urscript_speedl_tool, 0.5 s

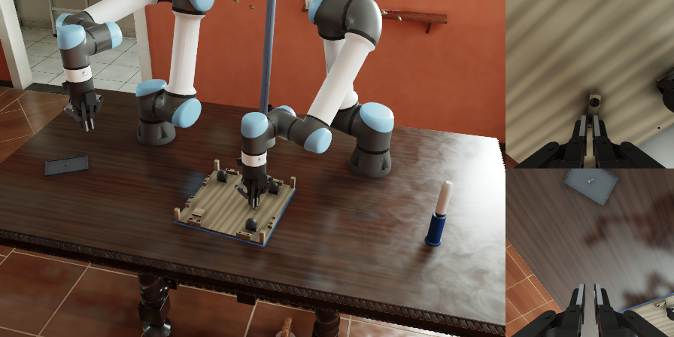R -508 799 1431, 0 100 0, 70 0 71, 11. L 9 1025 1338, 0 100 0, 87 0 49, 6. Camera 1075, 0 56 83, 100 -1 0

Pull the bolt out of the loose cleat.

speedl(in_tool([0.000, 0.000, 0.000, 0.00, 0.00, 0.00]), a=5) # right
rq_move(222) # right
speedl(in_tool([0.000, 0.000, 0.000, 0.00, 0.00, 0.00]), a=5) # left
rq_move(255) # left
